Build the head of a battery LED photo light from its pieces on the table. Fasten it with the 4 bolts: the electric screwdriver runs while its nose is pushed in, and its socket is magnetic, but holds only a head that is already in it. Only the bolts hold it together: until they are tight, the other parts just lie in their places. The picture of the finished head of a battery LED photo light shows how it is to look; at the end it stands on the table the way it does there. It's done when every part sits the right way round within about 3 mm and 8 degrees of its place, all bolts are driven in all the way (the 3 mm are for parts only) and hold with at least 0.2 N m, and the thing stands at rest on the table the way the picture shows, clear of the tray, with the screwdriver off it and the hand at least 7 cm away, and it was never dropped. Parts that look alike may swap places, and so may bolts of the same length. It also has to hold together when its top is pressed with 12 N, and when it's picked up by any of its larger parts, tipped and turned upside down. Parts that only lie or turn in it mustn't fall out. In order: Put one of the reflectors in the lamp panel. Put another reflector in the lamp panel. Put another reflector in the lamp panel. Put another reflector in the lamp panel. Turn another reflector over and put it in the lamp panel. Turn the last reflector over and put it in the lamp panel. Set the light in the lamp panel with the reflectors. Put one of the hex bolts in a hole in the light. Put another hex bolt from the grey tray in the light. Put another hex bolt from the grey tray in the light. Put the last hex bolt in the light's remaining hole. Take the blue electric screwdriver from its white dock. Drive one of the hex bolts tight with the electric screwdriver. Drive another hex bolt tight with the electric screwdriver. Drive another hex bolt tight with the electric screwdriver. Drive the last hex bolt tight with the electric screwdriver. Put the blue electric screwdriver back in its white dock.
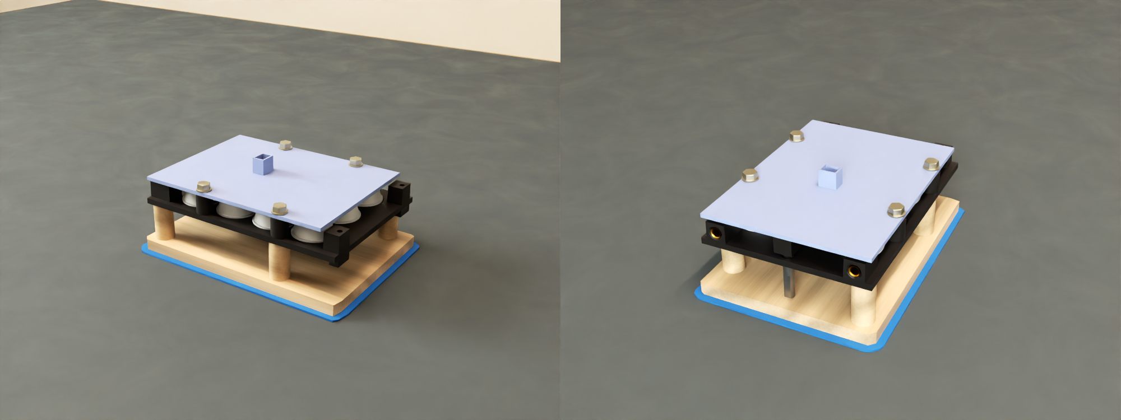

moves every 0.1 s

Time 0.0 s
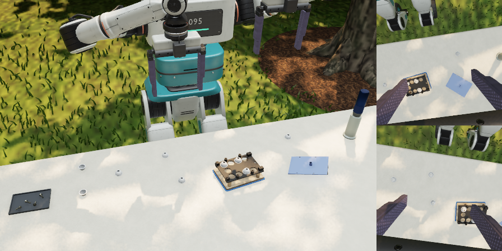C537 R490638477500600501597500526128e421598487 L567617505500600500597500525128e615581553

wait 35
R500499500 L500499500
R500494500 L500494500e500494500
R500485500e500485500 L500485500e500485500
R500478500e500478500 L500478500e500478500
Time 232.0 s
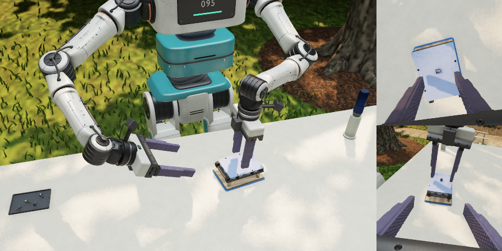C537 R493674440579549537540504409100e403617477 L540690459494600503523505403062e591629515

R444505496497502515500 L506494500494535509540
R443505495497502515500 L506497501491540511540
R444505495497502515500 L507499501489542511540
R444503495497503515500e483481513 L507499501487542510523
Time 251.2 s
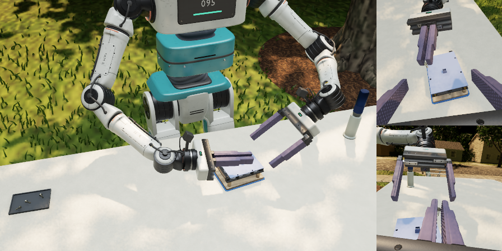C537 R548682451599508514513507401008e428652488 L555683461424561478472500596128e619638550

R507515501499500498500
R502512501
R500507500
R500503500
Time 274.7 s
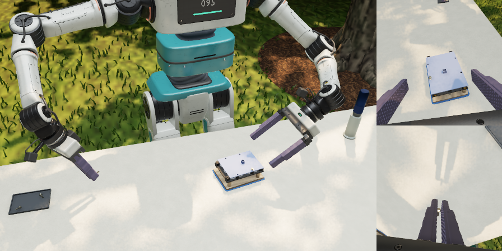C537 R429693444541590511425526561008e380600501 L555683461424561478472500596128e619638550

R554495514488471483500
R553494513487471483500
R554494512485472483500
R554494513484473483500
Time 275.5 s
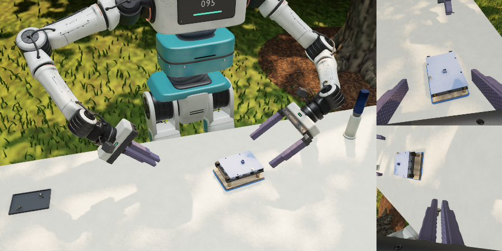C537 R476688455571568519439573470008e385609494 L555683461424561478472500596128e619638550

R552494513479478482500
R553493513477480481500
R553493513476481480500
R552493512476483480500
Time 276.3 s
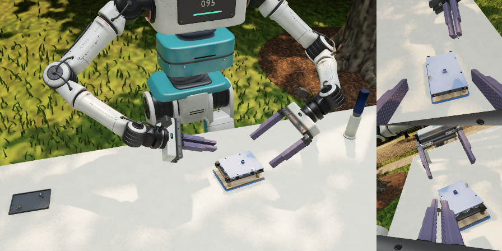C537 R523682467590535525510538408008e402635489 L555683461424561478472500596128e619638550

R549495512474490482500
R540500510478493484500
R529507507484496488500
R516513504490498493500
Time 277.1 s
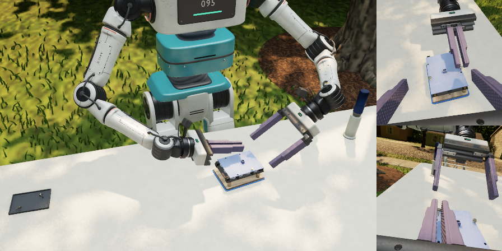C537 R542688471595520526527497404008e418652494 L555683461424561478472500596128e619638550

R500502500
hold
hold
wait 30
R500501500
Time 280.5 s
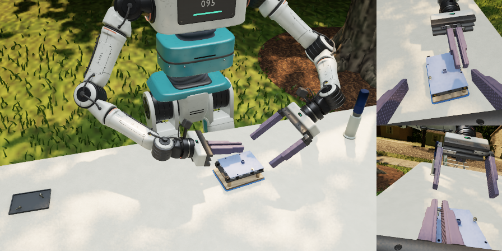C537 R542688471594520526527498404008e419652494 L555683461424561478472500596128e619638550

R500502500
R500503500
R500504500
R500503500
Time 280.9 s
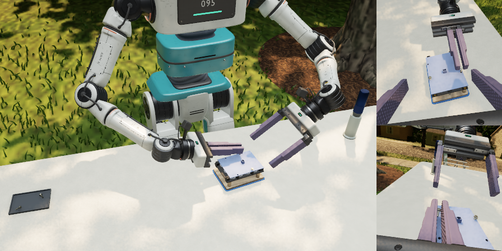C537 R542689472594520526527498404008e419653494 L555683461424561478472500596128e619638550

R500502500
R500502500
R500502500
R500503500
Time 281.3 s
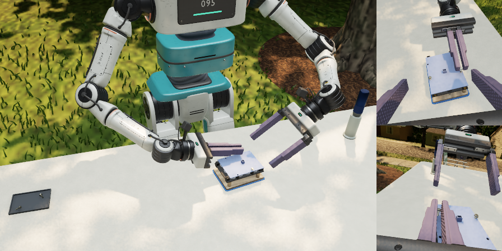C537 R542690472594520526527498404008e419653495 L555683461424561478472500596128e619638550

R500503500
R500503500
R500503500
hold
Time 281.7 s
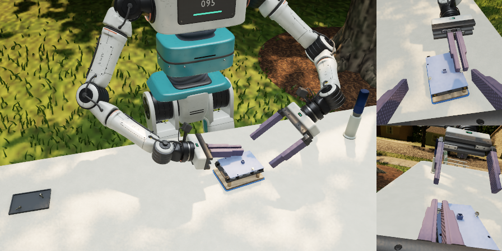C537 R542692472594520526527498404008e420653495 L555683461424561478472500596128e619638550

R500501500
hold
hold
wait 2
Re502504506
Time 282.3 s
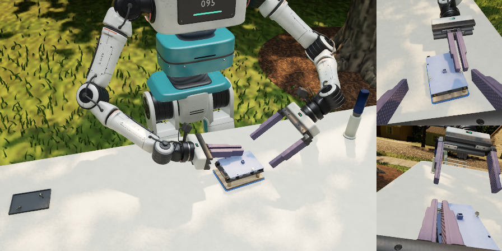C537 R542692472594520526527498404008e420654495 L555683461424561478472500596128e619638550

hold
R499501500
hold
hold
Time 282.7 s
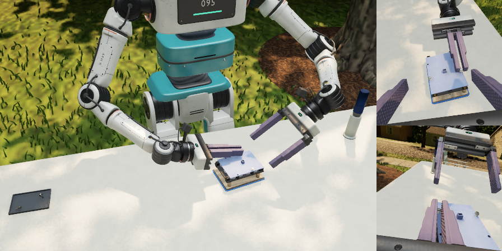C537 R542692472595520526527498404008e421655496 L555683461424561478472500596128e619638550

R500501500500500501500
hold
hold
hold
hold
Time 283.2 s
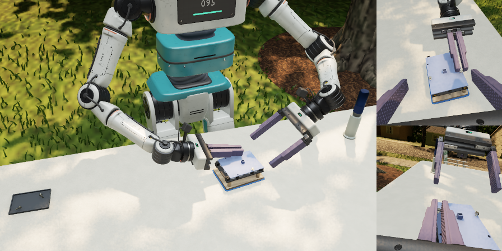C537 R542692472594520526527498404008e421655496 L555683461424561478472500596128e619638550

hold
hold
hold
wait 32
R500501500500500500514
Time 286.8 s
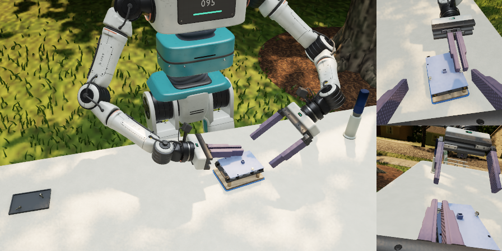C537 R542692472594520526527498404008e421655496 L555683461424561478472500596128e619638550

R500501500500500500506
hold
hold
hold
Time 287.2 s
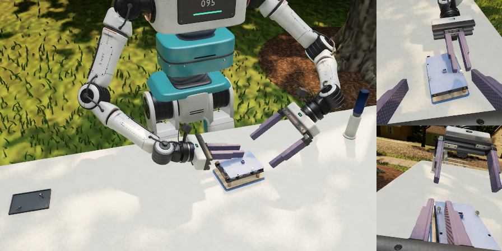C537 R542692472594520526527498404015e421655496 L555683461424561478472500596128e619638550

hold
hold
R500497500
R499494499
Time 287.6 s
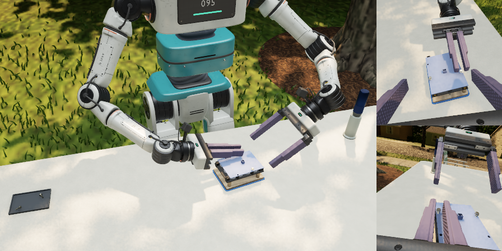C537 R542691472594520526527498404014e420654496 L555683461424561478472500596128e619638550

R496490499500500501500
R491487498499500502516
R481488495498500504500
R470492492496500506500
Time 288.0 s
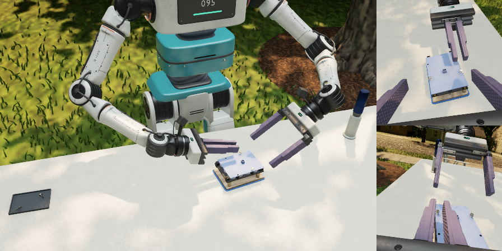C537 R538687470594524525527497404014e415650495 L555683461424561478472500596128e619638550

R459498489495501508500
R453502487494501510500
R450503486494500510500
R448503485494499510500
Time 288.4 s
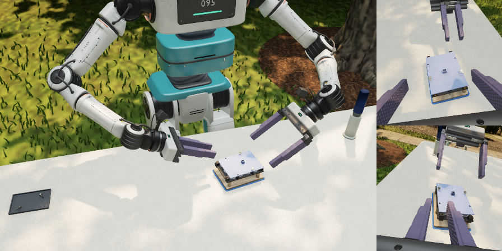C537 R515687464589541521526492404030e400639495 L555683461424561478472500596128e619638550

R447503486494499511500
R447503486494500511500
R448503485494500510500
R448504486494499511500
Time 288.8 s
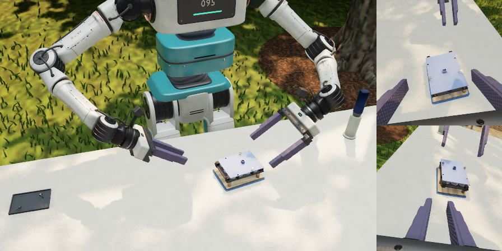C537 R495688458582555517528487405030e389625497 L555683461424561478472500596128e619638550

R447504485494499511500
R446504486494499511500
R446503486494499511500
R447503486494499511500
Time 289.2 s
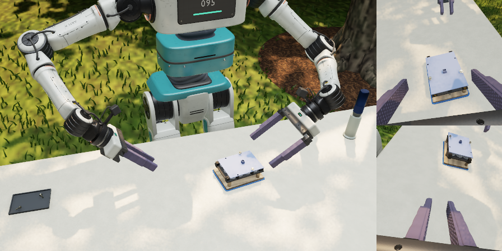C537 R468690451570571511532483407030e382612500 L555683461424561478472500596128e619638550

R447503485495499511500
R447503485495499512500
R447503486495499512500
R447502486495499511500
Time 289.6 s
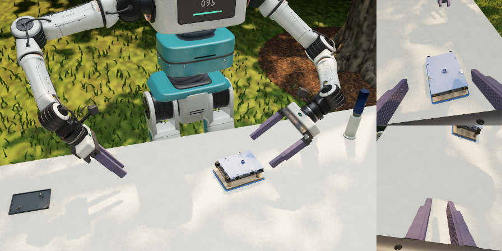C537 R445691445557582506536481409030e379603502 L555683461424561478472500596128e619638550

R446502485495498511500
R446502484494498512500
R446501485495499512500
R447501485495499512500
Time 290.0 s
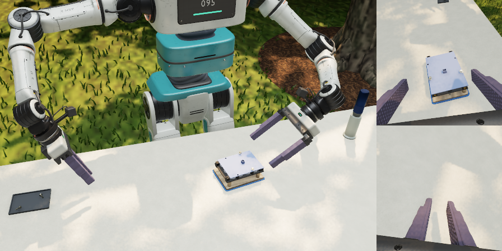C537 R421692438542591500542481411030e378597504 L555683461424561478472500596128e619638550

R447501484495499512500
R446501485495498512500
R445501485496498512500
R446502485496499512500
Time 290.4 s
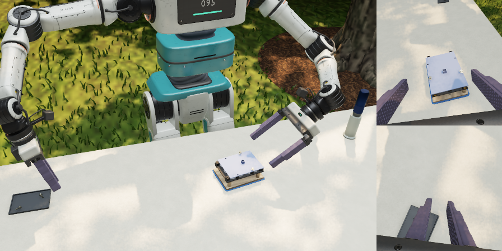C537 R397692431525597494547482414030e378595504 L555683461424561477472500596128e619638550

R448502486496499512500
R450503487496498511500
R459508489496499510500
R469513492497499508500
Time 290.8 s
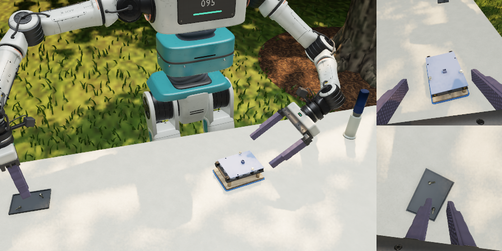C537 R378695426511599489551485416030e378598503 L555683461424561478472500596128e619638550

R482518495
R492519498499500502500
R498515499
R499509500
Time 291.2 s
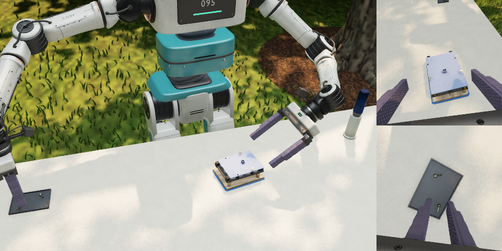C537 R374701425508599488552486416030e380604502 L555683461424561478472500596128e619638550

R500504499
hold
hold
R500500500
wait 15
R500500500500500500482
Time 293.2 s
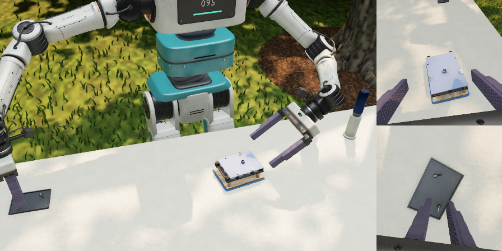C537 R374702425508599488552485416030e380605501 L555683461424561478472500596128e619638550

R501502500501501500500
R501503500501502500500
R501505499500502500500
R500505499500503500500
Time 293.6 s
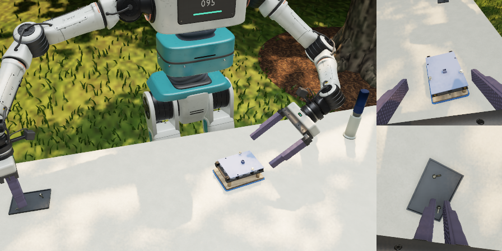C537 R374704425508599489550486414012e380606501 L555683461424561478472500596128e619638550

R501506499
R501506499
R500505499
hold
